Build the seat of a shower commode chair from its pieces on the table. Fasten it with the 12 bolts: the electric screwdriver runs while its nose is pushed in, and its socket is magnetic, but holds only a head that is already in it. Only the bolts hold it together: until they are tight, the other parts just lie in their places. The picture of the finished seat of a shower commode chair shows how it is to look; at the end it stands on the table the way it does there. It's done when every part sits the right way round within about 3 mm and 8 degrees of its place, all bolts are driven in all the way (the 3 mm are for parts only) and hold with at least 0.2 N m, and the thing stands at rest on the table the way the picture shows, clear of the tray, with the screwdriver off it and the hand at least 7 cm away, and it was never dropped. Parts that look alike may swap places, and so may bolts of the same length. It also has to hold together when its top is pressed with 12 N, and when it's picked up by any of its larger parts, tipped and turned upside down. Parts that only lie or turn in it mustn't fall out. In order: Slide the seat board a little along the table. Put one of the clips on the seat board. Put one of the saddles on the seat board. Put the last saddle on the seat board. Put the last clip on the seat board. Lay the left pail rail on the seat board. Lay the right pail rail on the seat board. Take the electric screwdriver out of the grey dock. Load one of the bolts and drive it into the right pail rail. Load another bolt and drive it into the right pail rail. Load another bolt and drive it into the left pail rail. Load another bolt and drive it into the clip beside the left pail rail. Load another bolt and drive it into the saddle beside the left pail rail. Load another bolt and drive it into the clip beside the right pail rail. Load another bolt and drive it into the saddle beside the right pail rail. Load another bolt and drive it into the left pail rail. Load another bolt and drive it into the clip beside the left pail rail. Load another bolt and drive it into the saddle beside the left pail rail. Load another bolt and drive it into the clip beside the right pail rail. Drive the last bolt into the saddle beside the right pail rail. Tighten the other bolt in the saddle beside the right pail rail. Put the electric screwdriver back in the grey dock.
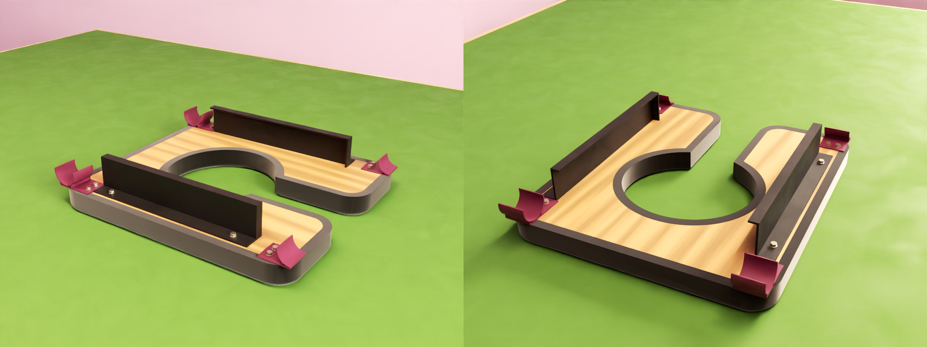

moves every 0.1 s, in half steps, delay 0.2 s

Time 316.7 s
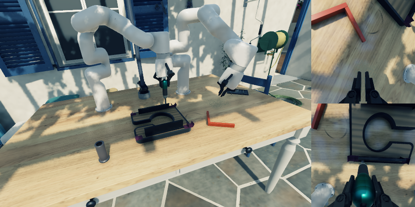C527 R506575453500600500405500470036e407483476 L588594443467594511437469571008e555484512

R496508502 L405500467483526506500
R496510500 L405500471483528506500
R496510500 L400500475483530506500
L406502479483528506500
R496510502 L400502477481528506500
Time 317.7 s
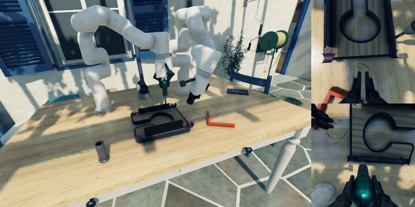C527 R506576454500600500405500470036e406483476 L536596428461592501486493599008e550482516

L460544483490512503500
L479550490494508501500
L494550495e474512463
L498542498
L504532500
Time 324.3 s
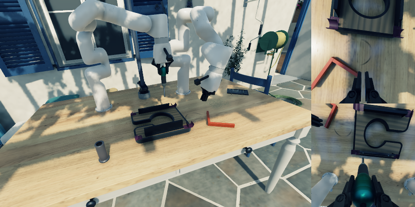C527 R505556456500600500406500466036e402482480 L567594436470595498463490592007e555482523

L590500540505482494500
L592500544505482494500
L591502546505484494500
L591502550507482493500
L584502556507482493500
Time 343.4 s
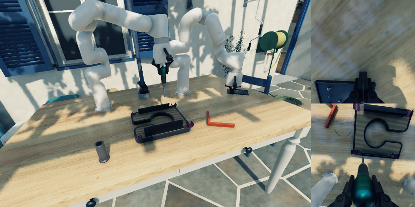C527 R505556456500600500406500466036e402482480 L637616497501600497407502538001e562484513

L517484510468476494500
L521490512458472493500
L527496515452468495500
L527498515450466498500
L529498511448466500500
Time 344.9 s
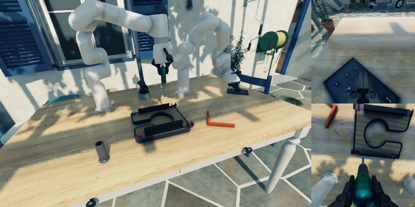C527 R505556456500600500406500466036e402482480 L652616505524557421404500471002e589496510

hold
L498502500500500500514
L500500500500500500506
L500500500
hold
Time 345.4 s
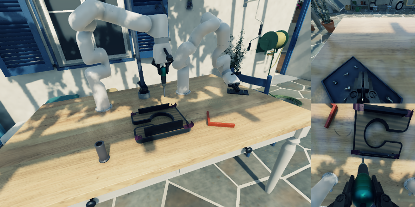C527 R505556456500600500406500466036e402482480 L652617505524557421404500471014e590497510

hold
hold
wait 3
L500498500
L500494500502500500500
L500488500506500503500
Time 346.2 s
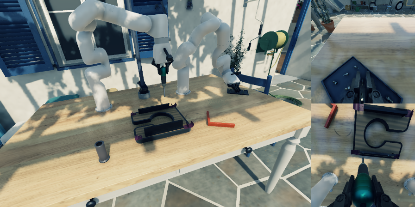C527 R505556456500600500406500466036e402482480 L652617505524557421404500471012e590497510

L500482500512500503500
L500478502525500507500
L498476504537500512497
L498476502549500515500
L498478504555500516500
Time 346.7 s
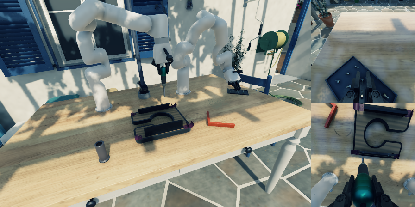C527 R505556456500600500406500466036e402482480 L652612506520571432404500471012e578490511

L502478502553502516500
L504482504547500513500
L502486500535500508500
L502490500524500505500
L500496502512500503500
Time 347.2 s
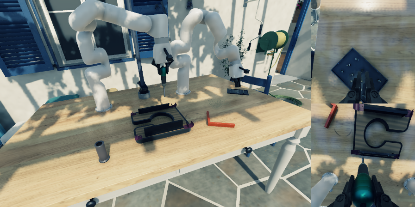C527 R505556456500600500406500466036e402482480 L651607507509595469404500471008e565484516

hold
hold
L500500498
hold
hold
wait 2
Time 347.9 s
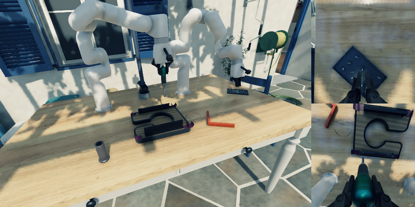C527 R505556456500600500406500466036e402482480 L652606507508596472404500471008e565484516

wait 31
L500502500504500500500
L500502498512502501500
L502504496522506504500
L502506496534508506500
L500508496543508509500
L502510496551510512500e494542389
L502514496551510512500
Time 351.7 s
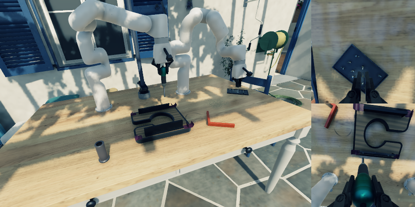C527 R505556456500600500406500466036e402482480 L652608506504600491403502476008e564487504

L500518496547510511500
L502520504535506510500
L500524502523506507500
L501520510512502503500
L500516504
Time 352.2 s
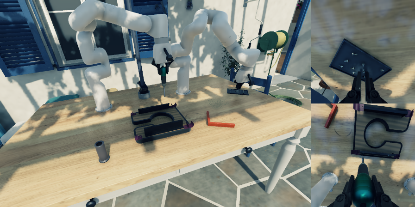C527 R505556456500600500406500466036e402482480 L652613507495595532401501484008e565500482

L500510504
hold
hold
hold
hold
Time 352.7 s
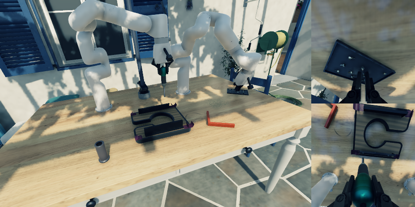C527 R505556456500600500406500466036e402482480 L652615507495594533401500484008e566501481

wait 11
L500502500
L500506502502502500500
L500508504
L500508504
L500506504
L498506502
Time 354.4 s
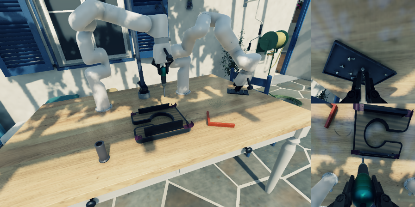C527 R505556456500600500406500466036e402482480 L652616508495594534401500485008e566502481

L500506502
hold
L500502500
L500502498
L500502500
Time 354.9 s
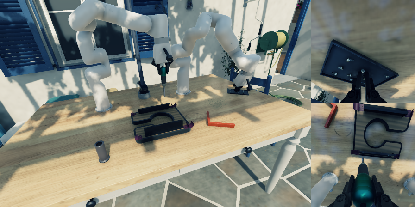C527 R505556456500600500406500466036e402482480 L652618508495594534401500485008e567502480

L500502500
hold
L500502500500500500497
hold
hold
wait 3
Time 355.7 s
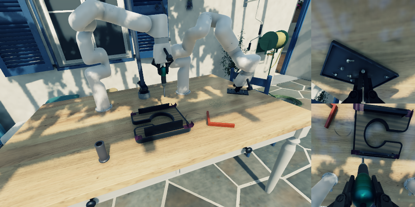C527 R505556456500600500406500466036e402482480 L652618508495594534401500485002e567502480

hold
L500502500500500500506
hold
hold
L498502502500500500491
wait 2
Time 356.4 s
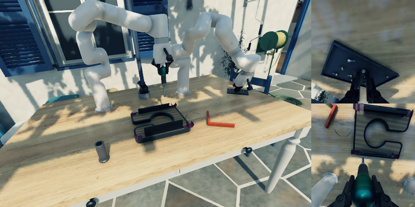C527 R505556456500600500406500466036e402482480 L652618508495594534401500485012e567502480

hold
L502502500
hold
hold
L500502500
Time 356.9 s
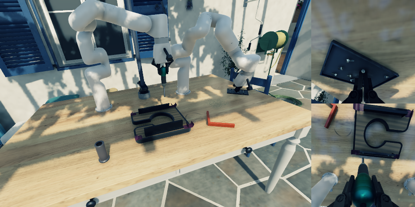C527 R505556456500600500406500466036e402482480 L652618508495594534401500485002e567502480

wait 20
R502498498 L500496500
R502496496 L498490498
R505494492 L491472493498502502500
R507492489500502500500 L481456486495504506500e472474521
R509492487 L470442477491506509500
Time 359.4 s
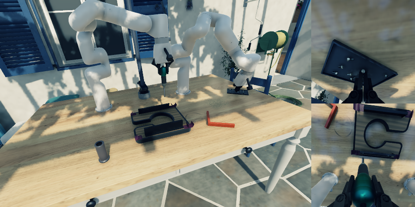C527 R506556455500600500406500466036e402482479 L651615507495594533401500486002e565500482

R512490485500502500500 L456434465489510513500
R514490483500502500500 L449438454486512515500
R512490481 L442450441484514518500e467464559
R512490481500502500500 L440464427479516522500
R514490483 L441480419475518521500
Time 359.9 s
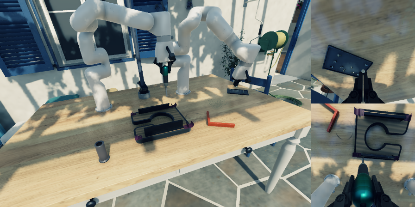C527 R509554451499600500405500467036e406483476 L640600497488597523401488497002e554489496

R514490483500504500500 L439490413474520521500
R512490485 L437498413474520519500e506488535
R512490485 L433498412474518519500
R512490483500502500500 L425500413474518517500
R512490483 L426500421474516515500
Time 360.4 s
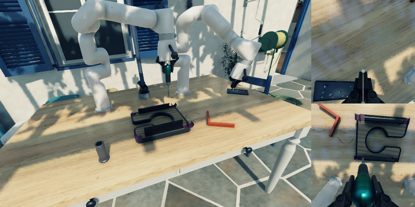C527 R512551447500600500405500469036e409484473 L623597474472596504406472519002e555485508

R514490483498502500500 L422500425474516513500
R514490483498502500500 L415500430474516513500
R512490483500502500500 L415500436475514511500
R514490481 L410498440475514511500
R514492483500504500500 L405498445473514511500e533502562
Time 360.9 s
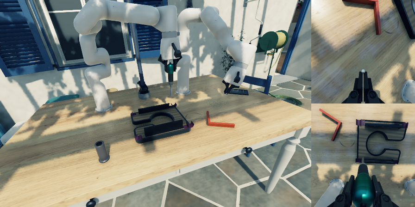C527 R516549441500600500404500471036e413486470 L599597453459590485415468541002e559483521

R512492485 L403500453473514509500
R514488485 L404500459471512509500
R514490481500502500500 L396498462471514509500
R514490483 L399498471469514509500
R512490483500502500500 L398498475467514508500
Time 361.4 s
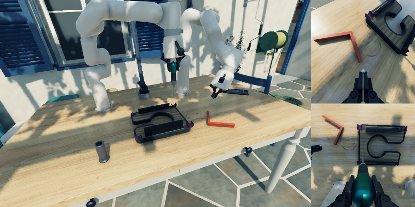C527 R520547437500600500403499474036e417488466 L572597441448580470425474560002e567484535

R514490483500502500500 L396496474467512508500e561526533
R514492481500504500500 L401496469465512506500
R514494479 L401496463463512506500
R519496474500504500500 L412498458467510506500
R524502468500504500500 L428500458473508505500
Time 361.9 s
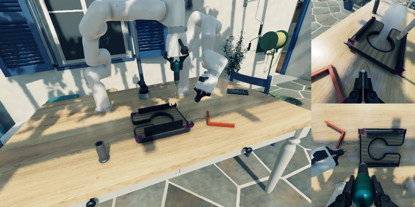C527 R523545432500600500403500476036e422491463 L547595433439565455434489574002e585492540

R526506467500504500500 L447502466480506502500
R526506467500504500500 L464502478486502500500
R521504474500504500500 L481500488492500501500
R514504481 L494500495
R507500491
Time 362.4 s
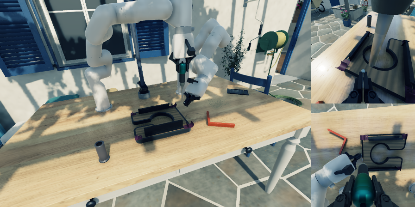C527 R529547424499600500402499480036e430498458 L534596425435556448437500578002e604507530

hold
hold
hold
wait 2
R500498500
hold
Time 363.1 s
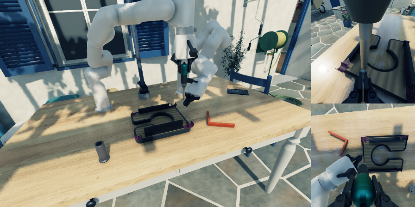C527 R530547423500600500402500480036e431499457 L534596425435555448437500578002e605507530

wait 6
L500496500
L498488500
L498484502
L498484502
L500486502
L500490502
L500492500
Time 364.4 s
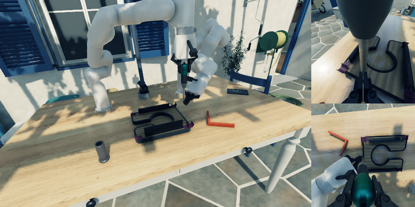C527 R530547423500600500402500480036e431499457 L533592425435555448437500578002e601504533

L500494500
L502494498
L500496500
hold
hold
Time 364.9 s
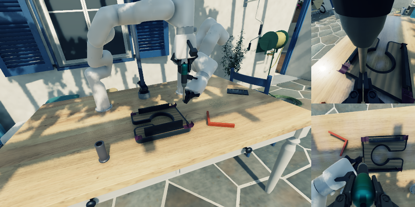C527 R530547423500600500402500480036e431499457 L534591426435556448437500578002e600502534

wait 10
R500500500500496500500
R500500500500478500500
R498500500500456500500
R498500500500444500500 L500498500
R500500500500444500500
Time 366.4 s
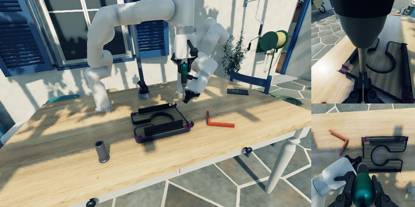C527 R530547423500600500405500469036e431499457 L533591426435556448437500578002e600502534

R500498502500446500500
R500500502500444500500
R500498500500444500500
R500500500500450500500
R500500500502468500500
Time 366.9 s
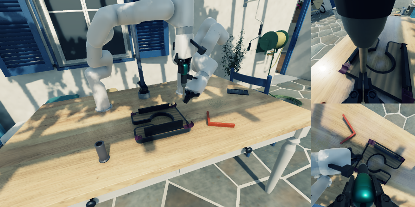C527 R530547423500600499434499425036e430499456 L533590426435555448437500578002e600502534

hold
R500498502500498500500
R500498502
hold
hold
